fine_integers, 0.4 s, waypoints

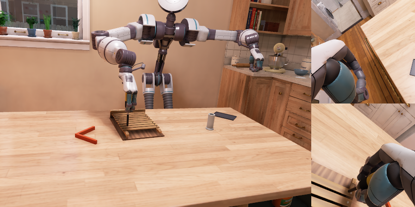R 884 -467 156, -13 -5 -99, 99 -1 -13, 21, tips 22 39 153, 34 79 154, 10 82 154. L 598 481 305, 0 0 -100, -100 0 0, 0, tips 24 -50 133, 28 -64 135, 9 -54 88. Base. Camera 2050 -702 539, -91 30 -29, 29 96 8
88378,-46665,15604,-21891,-21680,1956,2069,2238,3945,15253,3360,7946,15410,955,8161,15391,59805,48128,30493,-22214,22214,-22,0,2431,-4963,13313,2797,-6405,13482,901,-5438,8819,0,0,0

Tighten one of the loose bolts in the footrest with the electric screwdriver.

88743,-47882,15071,-24464,-18440,1809,586,2254,6141,14460,3157,7091,15104,877,6813,14868,59781,48135,30502,-22208,22211,-37,0,2446,-5051,13268,2797,-6380,13399,899,-5442,8834,3,2,0
